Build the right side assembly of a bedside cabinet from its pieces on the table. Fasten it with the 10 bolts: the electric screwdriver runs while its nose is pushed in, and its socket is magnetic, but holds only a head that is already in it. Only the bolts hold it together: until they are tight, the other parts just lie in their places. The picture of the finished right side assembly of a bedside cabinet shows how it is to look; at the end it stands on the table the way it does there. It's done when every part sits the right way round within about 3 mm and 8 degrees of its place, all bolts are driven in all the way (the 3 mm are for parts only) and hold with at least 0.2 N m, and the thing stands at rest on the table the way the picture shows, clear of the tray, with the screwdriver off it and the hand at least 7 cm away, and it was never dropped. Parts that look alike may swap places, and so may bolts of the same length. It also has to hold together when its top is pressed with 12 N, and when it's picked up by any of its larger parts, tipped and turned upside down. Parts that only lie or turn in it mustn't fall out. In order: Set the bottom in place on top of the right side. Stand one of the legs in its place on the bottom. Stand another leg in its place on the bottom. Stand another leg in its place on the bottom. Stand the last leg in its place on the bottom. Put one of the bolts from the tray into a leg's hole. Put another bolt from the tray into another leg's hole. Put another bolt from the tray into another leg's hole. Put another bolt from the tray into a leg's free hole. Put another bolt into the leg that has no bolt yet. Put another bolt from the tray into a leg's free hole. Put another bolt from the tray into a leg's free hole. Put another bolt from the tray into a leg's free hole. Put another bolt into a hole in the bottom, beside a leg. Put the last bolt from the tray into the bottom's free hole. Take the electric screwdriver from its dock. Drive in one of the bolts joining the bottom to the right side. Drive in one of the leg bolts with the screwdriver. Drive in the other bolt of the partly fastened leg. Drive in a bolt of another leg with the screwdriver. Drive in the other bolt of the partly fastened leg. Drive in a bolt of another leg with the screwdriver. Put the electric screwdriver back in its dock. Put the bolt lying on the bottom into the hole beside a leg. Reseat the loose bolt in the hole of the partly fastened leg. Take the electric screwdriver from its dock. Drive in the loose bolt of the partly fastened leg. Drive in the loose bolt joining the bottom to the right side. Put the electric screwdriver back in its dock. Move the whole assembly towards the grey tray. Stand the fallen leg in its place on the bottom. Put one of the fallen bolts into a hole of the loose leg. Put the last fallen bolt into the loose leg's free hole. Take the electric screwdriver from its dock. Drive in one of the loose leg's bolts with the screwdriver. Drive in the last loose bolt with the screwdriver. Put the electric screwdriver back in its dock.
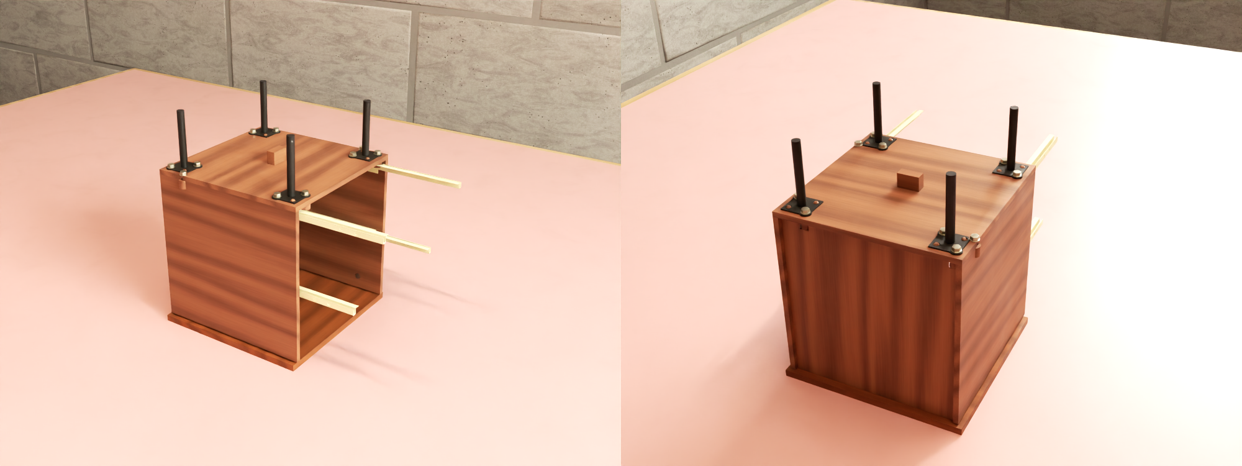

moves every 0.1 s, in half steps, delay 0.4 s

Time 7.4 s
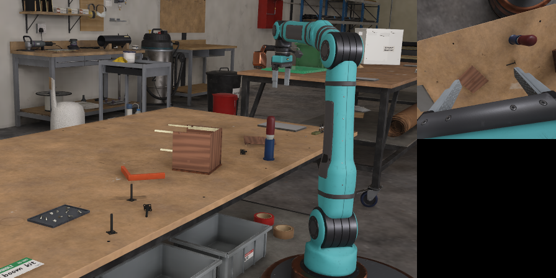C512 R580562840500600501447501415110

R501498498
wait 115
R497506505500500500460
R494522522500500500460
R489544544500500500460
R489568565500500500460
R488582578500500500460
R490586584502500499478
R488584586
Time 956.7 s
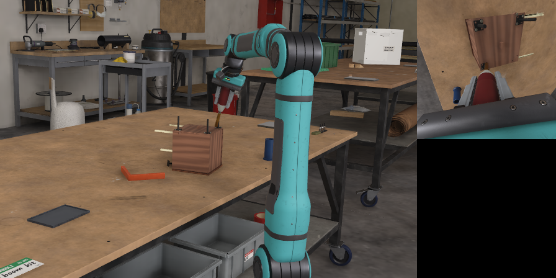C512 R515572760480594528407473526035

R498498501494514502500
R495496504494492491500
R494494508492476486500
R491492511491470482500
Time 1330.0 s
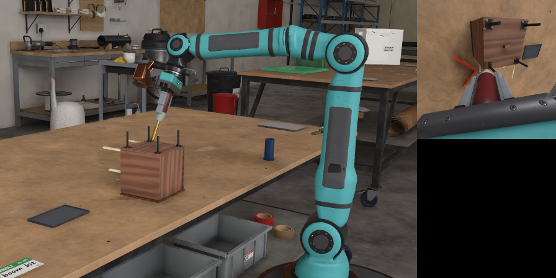C512 R463573707473592472476465409035

hold
hold
hold
hold
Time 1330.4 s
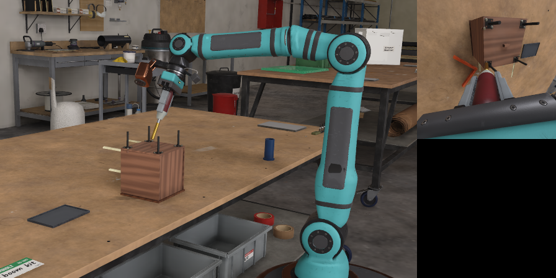C512 R464572707471591472476464410035

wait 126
R502490499
R504468499
R509442502
R522414511
R538408527502500499500
R564434551503500497500
R583472575507500494500
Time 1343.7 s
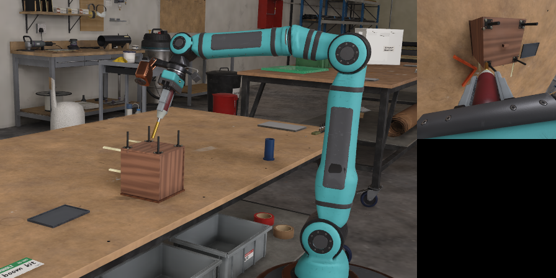C512 R464571707471591472476464410035

R597500590508500492500
R602512594508500492500
R600516595510500491500
R598518596510500491500
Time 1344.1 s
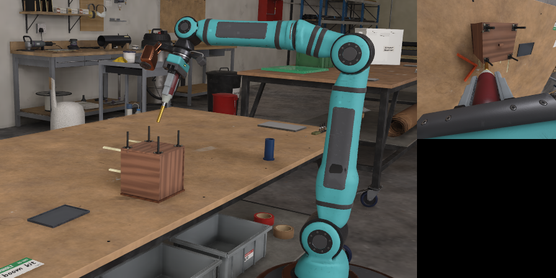C512 R469557711471592473476465409034

R597518592510498491500
R601520591509498489500
R602520586509500489500
R602520586509500489500
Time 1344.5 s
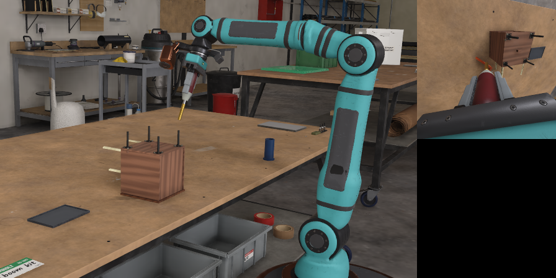C512 R486559727475594477474470408035

R601520589510500491500
R600520593510500491500
R598518596510500491500
R598516596508500492500
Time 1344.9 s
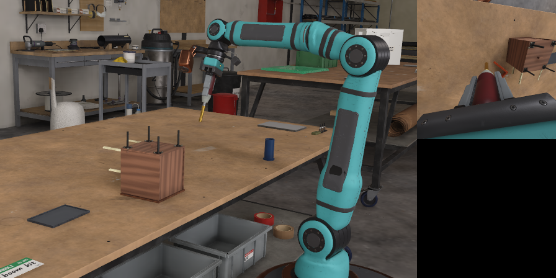C512 R503562742480596481474476406035

R597514596509500489500
R597512596509500489500
R598514594509500489500
R600516593510500491500
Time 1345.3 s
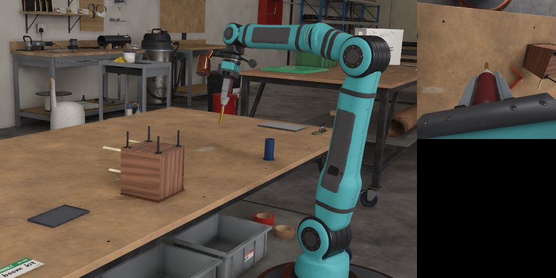C512 R520566758485598486472483406035

R599518591510500491500
R595518590510500491500
R593522591510498491500
R593526589510498491500
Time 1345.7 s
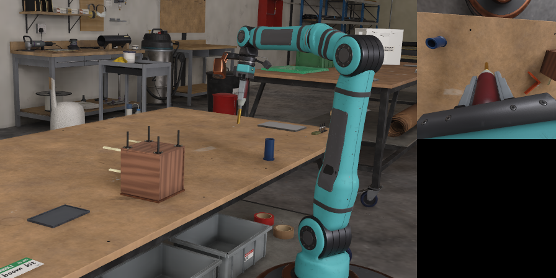C512 R537568774490599491471489405035

R588536580508500492500
R574544567508500492500
R549552543
R523552523
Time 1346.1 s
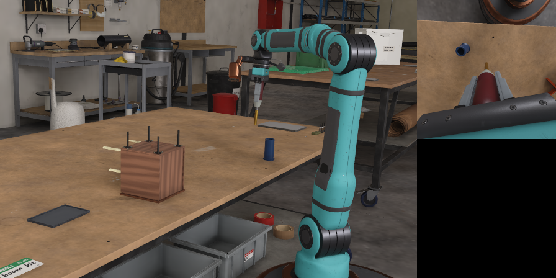C512 R553572790495600496471495404035

R506536507
hold
hold
hold
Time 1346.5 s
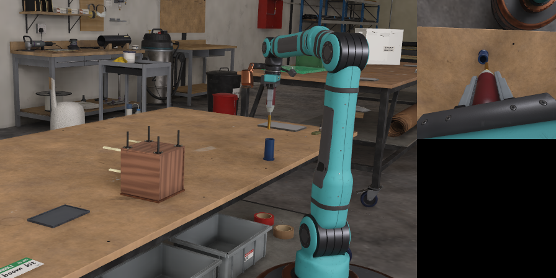C512 R567579802499600500471500404035

hold
hold
hold
hold
hold
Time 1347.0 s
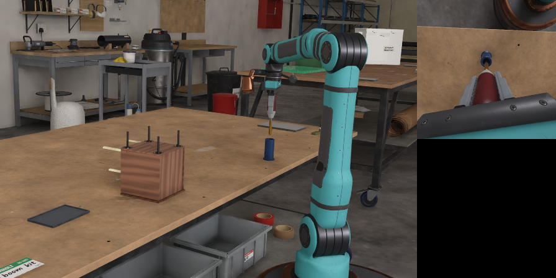C512 R568584803500600501472501404035

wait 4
R501502498
R504522499
R504546501
R507572502
R504580501
R503574497
R501552496
R501526496
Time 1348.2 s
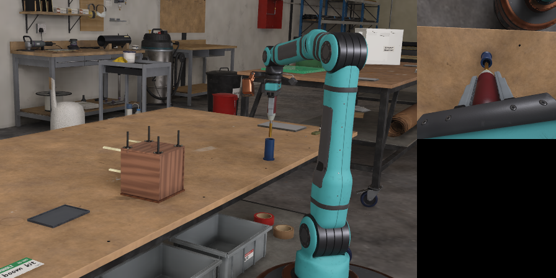C512 R568588804500600500472500404035

hold
hold
hold
R499496498
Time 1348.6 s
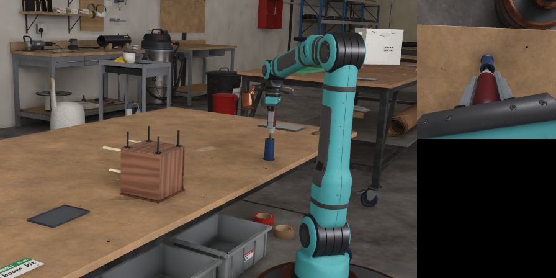C512 R568601804500600500471500404035

hold
hold
hold
hold
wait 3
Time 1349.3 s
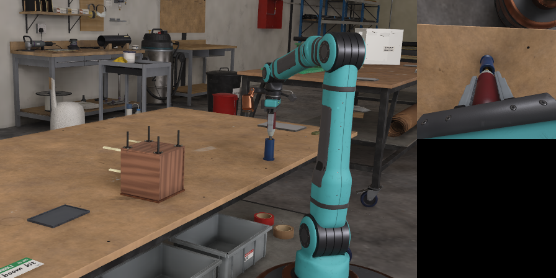C512 R568603804500600501472501404035

hold
R499498498
R499500496
R497504497
R497506497
R498506499
R499506498
R499506498
R501506496
R501506498
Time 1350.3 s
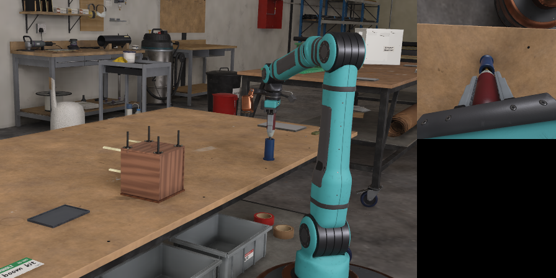C512 R568604804500600501472501404035

R503506497
R502506499
R501508498
R499508498
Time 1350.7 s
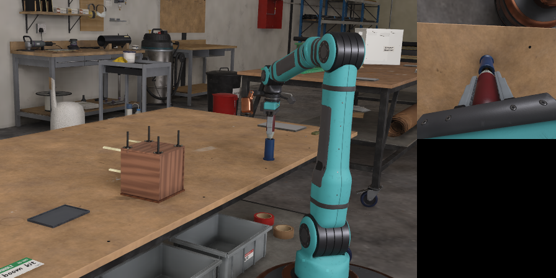C512 R568606804500600501472501404035

R501508498
hold
R502500499
hold
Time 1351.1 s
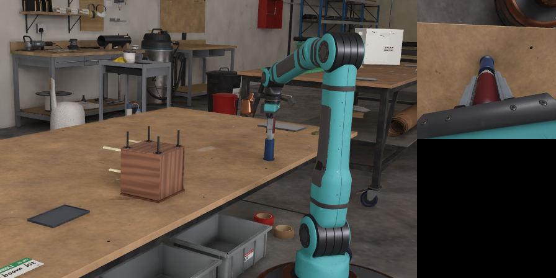C512 R568608804500600501472500404035

hold
hold
hold
R502502499500500500526
hold
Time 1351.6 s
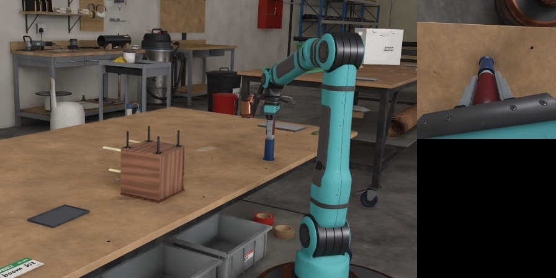C512 R568609804500600500472500404035

hold
hold
hold
hold
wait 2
